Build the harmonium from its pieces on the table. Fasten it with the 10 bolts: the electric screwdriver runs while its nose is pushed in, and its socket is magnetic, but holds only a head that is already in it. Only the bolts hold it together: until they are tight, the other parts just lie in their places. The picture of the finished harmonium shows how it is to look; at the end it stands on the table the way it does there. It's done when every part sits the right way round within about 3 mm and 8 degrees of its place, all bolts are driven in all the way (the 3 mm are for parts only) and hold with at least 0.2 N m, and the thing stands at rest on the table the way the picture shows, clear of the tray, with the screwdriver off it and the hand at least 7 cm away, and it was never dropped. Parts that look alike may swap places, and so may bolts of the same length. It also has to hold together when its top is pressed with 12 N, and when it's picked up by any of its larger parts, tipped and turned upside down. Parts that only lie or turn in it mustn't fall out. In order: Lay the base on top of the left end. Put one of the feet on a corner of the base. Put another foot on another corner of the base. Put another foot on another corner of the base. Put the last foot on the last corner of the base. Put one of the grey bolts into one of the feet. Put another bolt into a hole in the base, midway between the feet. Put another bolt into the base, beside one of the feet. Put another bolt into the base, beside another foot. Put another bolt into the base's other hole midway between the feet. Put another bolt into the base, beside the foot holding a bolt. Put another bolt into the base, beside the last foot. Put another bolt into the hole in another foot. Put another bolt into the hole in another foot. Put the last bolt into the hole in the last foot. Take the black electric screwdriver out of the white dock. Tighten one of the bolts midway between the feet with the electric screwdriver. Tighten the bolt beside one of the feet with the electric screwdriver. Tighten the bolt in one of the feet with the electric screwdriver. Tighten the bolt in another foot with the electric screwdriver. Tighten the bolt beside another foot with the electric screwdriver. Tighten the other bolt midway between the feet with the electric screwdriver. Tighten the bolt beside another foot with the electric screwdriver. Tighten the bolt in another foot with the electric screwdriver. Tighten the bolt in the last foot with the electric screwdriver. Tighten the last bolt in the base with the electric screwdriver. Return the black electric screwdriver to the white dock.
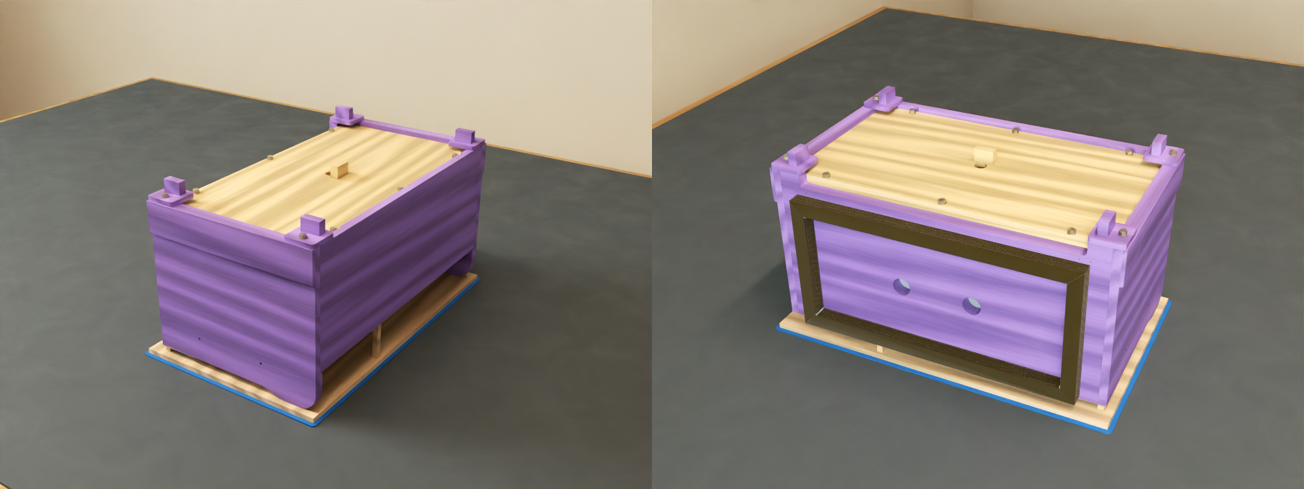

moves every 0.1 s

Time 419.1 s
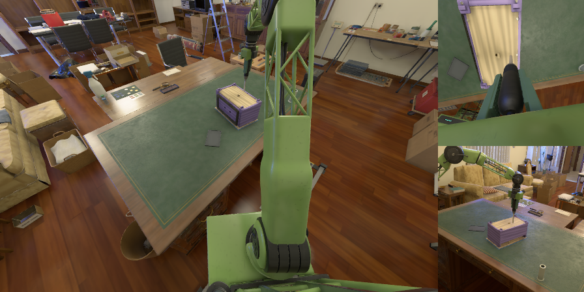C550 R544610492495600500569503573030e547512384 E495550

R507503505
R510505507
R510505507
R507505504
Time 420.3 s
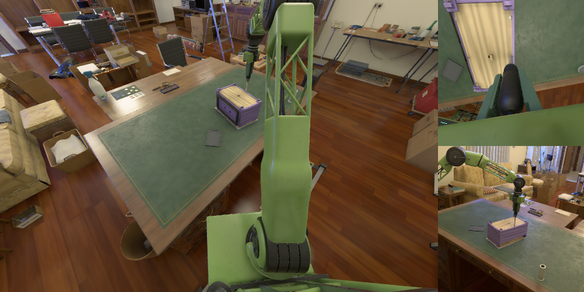C550 R548615495495600500569503573030e549516388 E495550

hold
R500504500
hold
R500503500
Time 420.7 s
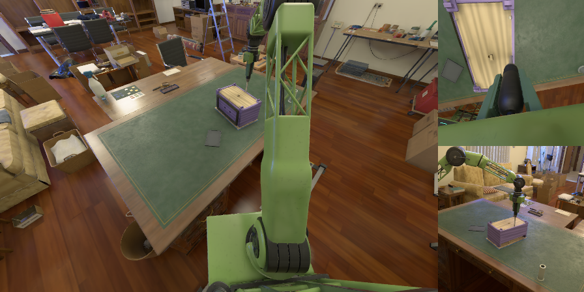C550 R548615495495600500569503573030e549516388 E495550

R500502500
R500501500
R500500500
hold
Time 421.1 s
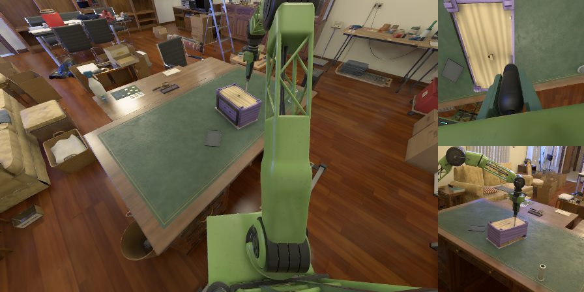C550 R548615495495600500569503573030e549516388 E495550

hold
hold
hold
hold
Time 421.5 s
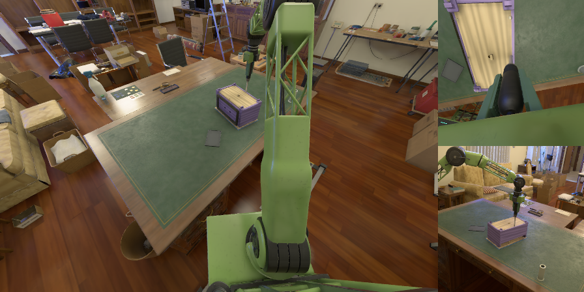C550 R548615495495600500569503573030e549516388 E495550

hold
hold
hold
hold
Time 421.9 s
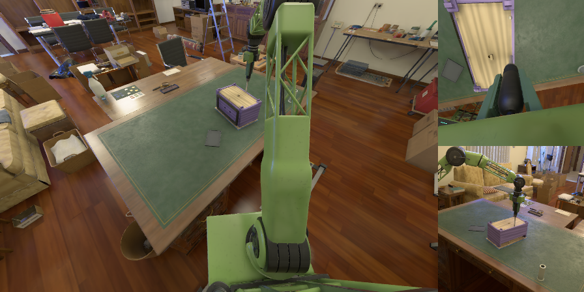C550 R548615495495600500569503573030e549516388 E495550

hold
hold
hold
R500503500
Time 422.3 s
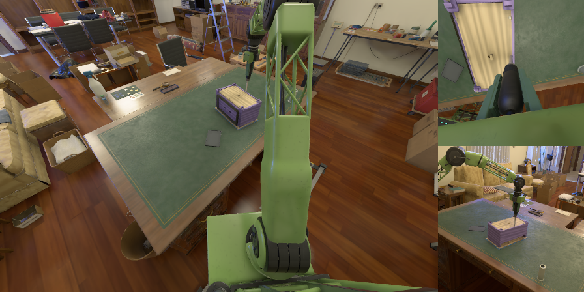C550 R548615495495600500569503573030e549516388 E495550

R500505500
R500505500
R500505500
hold
